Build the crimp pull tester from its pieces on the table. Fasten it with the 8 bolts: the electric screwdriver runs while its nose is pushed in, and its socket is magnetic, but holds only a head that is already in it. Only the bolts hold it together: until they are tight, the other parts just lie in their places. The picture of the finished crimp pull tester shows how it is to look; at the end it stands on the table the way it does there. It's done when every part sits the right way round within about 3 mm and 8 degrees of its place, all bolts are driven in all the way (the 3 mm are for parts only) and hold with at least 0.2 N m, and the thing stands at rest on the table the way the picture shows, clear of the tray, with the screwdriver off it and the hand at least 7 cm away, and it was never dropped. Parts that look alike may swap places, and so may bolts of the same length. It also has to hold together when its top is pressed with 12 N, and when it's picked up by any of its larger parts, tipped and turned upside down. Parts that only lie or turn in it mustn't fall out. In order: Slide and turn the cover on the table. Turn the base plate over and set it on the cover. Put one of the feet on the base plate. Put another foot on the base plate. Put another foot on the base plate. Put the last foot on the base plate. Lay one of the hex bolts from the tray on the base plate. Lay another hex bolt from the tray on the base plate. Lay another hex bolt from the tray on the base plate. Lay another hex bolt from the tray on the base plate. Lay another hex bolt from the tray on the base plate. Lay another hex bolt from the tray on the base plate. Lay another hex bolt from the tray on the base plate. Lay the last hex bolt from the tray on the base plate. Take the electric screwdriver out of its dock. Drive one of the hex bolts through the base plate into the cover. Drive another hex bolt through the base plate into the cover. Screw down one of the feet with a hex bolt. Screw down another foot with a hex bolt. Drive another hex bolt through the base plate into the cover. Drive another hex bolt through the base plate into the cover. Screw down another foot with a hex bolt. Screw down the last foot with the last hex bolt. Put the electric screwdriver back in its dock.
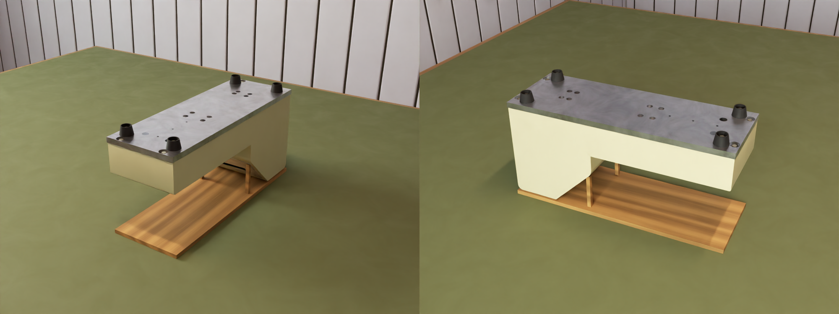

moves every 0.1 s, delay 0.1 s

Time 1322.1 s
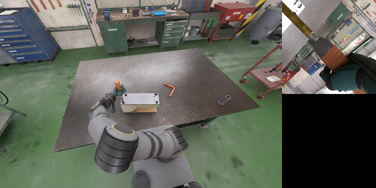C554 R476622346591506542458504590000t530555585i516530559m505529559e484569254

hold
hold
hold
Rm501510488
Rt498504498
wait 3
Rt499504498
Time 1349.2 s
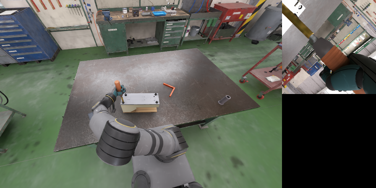C554 R476623347590506542458504590000t530555585i517530559m505529559e485568258

hold
Rm500510488
R502501501
R502501501
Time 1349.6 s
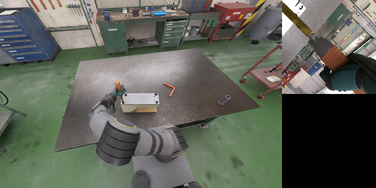C554 R476623346590506542458504590000t530555585i517530559m505529559e485568258

R502501502
hold
R501501502
hold
hold
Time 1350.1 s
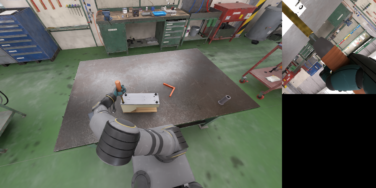C554 R476623347590507542458504590000t530555585i517530559m505529559e485568258

R501501501
Rt498505498
hold
Ri501508487
hold
hold
R501501501m500510488
hold
hold
Rt499505496
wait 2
R501502501
Rt498504497
R501501501
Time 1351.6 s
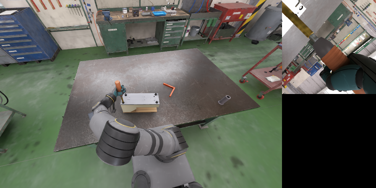C554 R476623347590507542458504590000t530555585i516530559m505529559e484568258

Ri502508487
hold
R502502501t499503498
hold
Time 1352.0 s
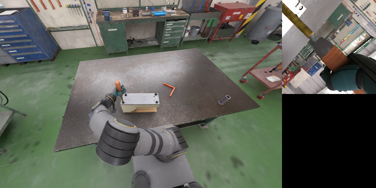C554 R476623347590507542458504590000t530555585i516530559m505529559e484568258

hold
R501501501
hold
Rt498503499
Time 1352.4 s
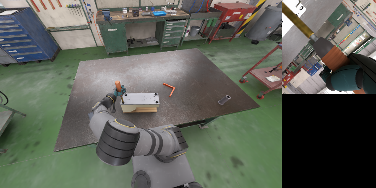C554 R476624347590507542457504590000t530555585i517530559m505529559e484568258

hold
hold
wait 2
R501502501t499504498
Rm500510487
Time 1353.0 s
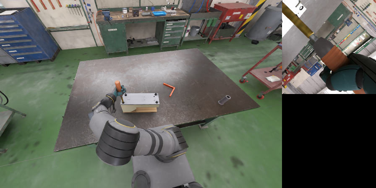C554 R476624347590507542458504590000t530555586i517530559m505529559e484568258

hold
hold
hold
hold
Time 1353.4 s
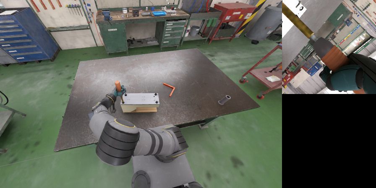C554 R476624347590507542457504590000t530555586i516530559m504529558e484568258

Rm500510488
hold
hold
hold
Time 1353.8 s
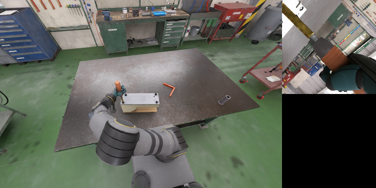C554 R476624347590507542457504590000t530555586i516530559m504529558e484568258

Rt499504497
R502502501
hold
hold
